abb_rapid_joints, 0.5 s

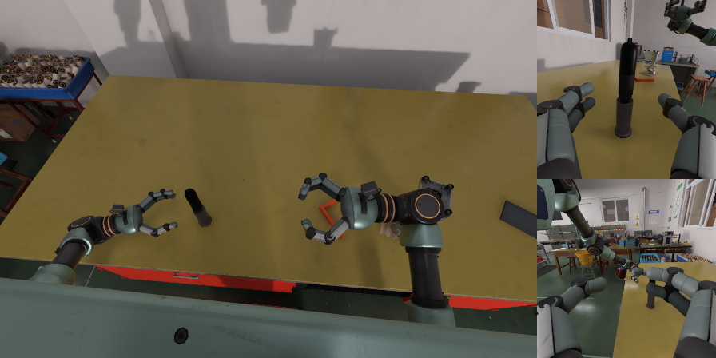R joints -9 10 119 100 -91 20, 338 -36 362, -10 100 0, 100 10 0, 48, tips 0 -33 129, 12 32 130, -12 32 131. L joints -1 34 49 130 -93 -33, 404 332 141, 39 -92 0, -92 -39 1, 89, tips 0 53 145, 12 -52 147, -12 -53 147. Torso joints 811. Base. Camera 122 8 799, 54 5 -84, 10 -100 0
T_ROB_R: MoveAbsJ [-8.6,9.5,118.9,100.1,-90.6,19.8], vmax, fine, tool0;
T_ROB_R: g_MoveTo 48.3;
T_ROB_R: Set_thumb [0.0,-33.3,129.2];
T_ROB_R: Set_index [11.5,31.9,130.5];
T_ROB_R: Set_middle [-11.5,32.2,130.6];
T_ROB_L: MoveAbsJ [-1.0,34.3,49.4,130.5,-92.5,-33.2], vmax, fine, tool0;
T_ROB_L: g_MoveTo 88.8;
T_ROB_L: Set_thumb [0.0,53.4,145.2];
T_ROB_L: Set_index [11.5,-52.4,146.6];
T_ROB_L: Set_middle [-11.5,-52.6,146.9];
Set_torso [811.0];
Set_base [0.0,0.0,0.0];

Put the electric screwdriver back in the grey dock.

T_ROB_R: MoveAbsJ [-21.8,12.4,129.5,101.4,-87.5,16.9], vmax, fine, tool0;
T_ROB_R: g_MoveTo 48.7;
T_ROB_R: Set_thumb [0.0,-33.4,129.2];
T_ROB_R: Set_index [11.5,32.0,130.4];
T_ROB_R: Set_middle [-11.5,31.9,130.6];
T_ROB_L: MoveAbsJ [-0.8,34.2,49.1,130.3,-92.6,-33.2], vmax, fine, tool0;
T_ROB_L: g_MoveTo 89.5;
T_ROB_L: Set_thumb [0.0,53.6,145.2];
T_ROB_L: Set_index [11.5,-52.9,146.6];
T_ROB_L: Set_middle [-11.5,-53.0,146.9];
Set_base [-0.1,-0.1,0.0];
